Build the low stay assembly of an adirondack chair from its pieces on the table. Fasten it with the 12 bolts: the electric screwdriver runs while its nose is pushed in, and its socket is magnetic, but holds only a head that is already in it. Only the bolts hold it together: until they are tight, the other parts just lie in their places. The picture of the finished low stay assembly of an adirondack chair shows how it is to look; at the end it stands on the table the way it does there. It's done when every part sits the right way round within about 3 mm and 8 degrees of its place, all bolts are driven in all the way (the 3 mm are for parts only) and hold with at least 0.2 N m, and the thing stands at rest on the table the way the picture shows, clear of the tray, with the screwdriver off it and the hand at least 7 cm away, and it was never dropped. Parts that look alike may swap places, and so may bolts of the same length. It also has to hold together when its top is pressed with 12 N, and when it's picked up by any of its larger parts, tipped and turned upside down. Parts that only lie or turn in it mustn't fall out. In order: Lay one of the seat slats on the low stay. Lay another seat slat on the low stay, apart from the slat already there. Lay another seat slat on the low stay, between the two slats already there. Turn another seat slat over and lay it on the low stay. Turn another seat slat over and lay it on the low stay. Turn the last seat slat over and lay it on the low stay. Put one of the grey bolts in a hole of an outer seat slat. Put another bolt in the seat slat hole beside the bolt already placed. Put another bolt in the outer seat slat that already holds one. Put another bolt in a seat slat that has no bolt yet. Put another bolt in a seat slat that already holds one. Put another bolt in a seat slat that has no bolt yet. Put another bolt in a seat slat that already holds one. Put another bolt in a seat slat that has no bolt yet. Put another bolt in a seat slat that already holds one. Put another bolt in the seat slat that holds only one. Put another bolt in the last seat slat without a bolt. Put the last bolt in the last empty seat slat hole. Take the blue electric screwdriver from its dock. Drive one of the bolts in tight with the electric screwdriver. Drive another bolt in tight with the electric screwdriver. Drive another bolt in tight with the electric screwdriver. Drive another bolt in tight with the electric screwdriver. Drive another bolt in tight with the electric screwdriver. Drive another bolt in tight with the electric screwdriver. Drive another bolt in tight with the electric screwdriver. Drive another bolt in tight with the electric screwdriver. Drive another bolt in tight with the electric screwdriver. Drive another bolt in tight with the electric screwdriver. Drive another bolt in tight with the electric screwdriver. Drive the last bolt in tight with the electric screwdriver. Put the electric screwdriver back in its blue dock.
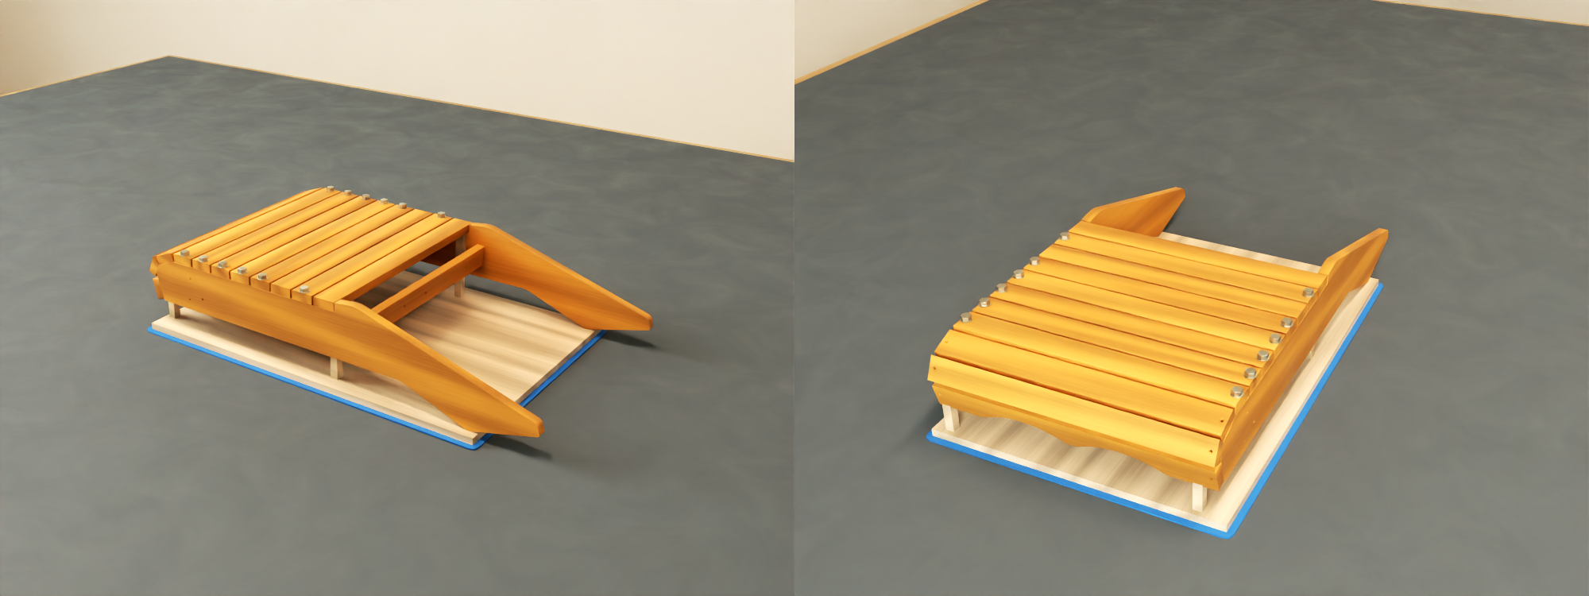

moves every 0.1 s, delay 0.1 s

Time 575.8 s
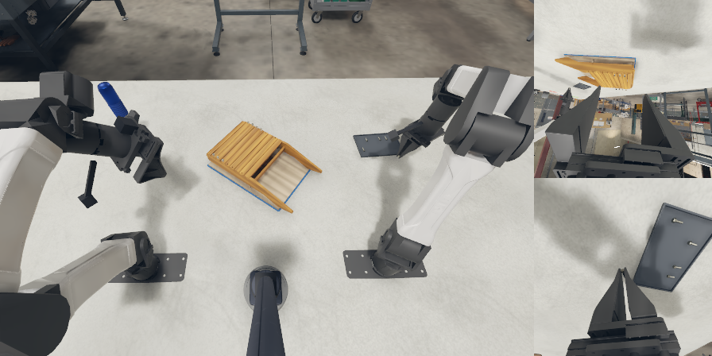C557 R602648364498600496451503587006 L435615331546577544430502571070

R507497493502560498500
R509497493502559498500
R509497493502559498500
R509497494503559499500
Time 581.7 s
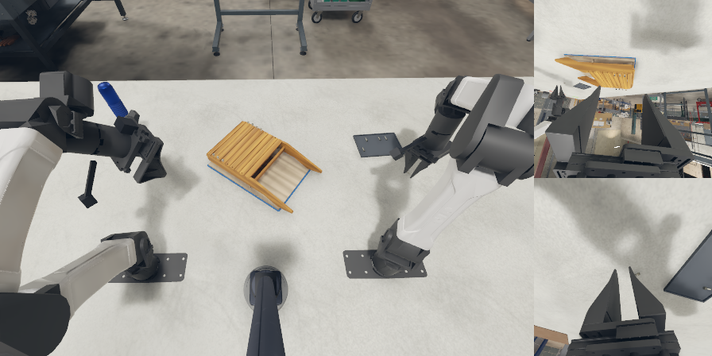C557 R603647346510598484436519574020 L435615331546577544430502571070

R507498498489443507500
R509499501489443507500
R510501505488443507500
R511503508488443506500
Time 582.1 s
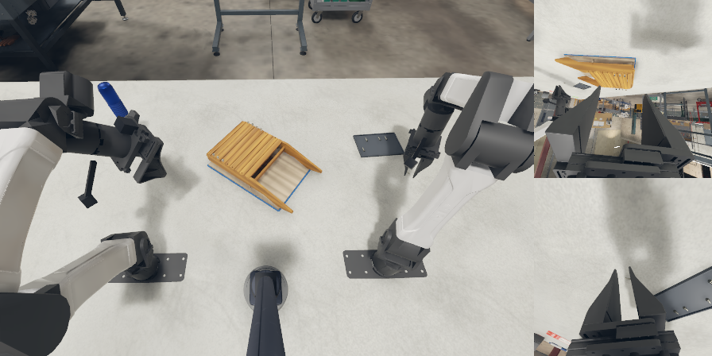C557 R604646346512598481408518535020 L435615331546577544430502571070

R512505512488443505500
R513507516488443504500
R515508520488444504500
R516509523487444503500
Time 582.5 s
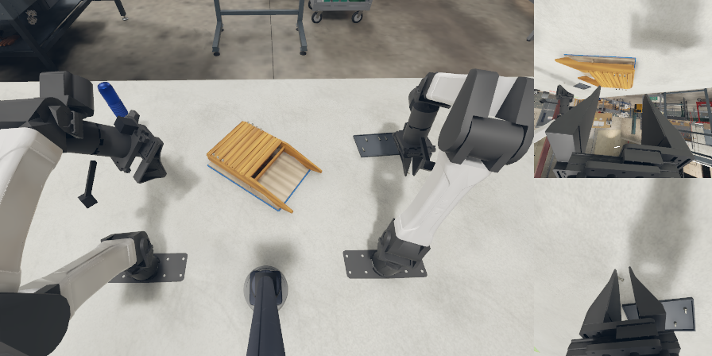C557 R605648348516596478401514493020 L435615331546577544430502571070

R515510526486444502500
R514510528485445501500
R512510528485449500500
R510509526487457500500
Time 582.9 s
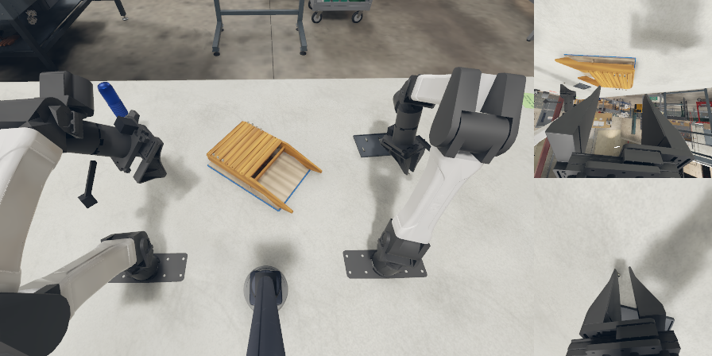C557 R607651353524594475418506443020 L435615331546577544430502571070

R509508522490467499500
R507506517493477499500
R505504511495485499500
R503505505495490499500
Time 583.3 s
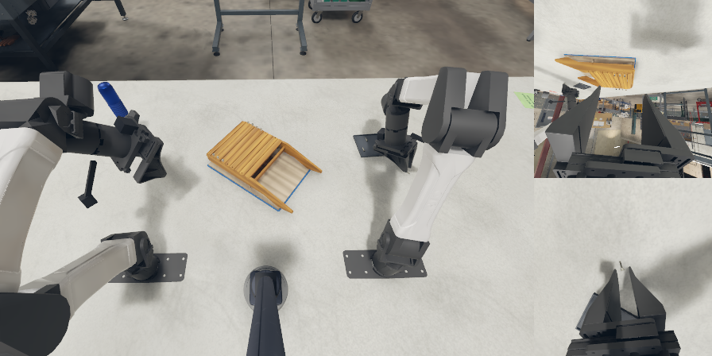C557 R608653356529592474433500426020 L435615331546577544430502571070

R501504502496494499500
R500502501498498500500
R500501501500500500500
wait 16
R503501501499498500500
R506501501499497501500
R507501501499496502500
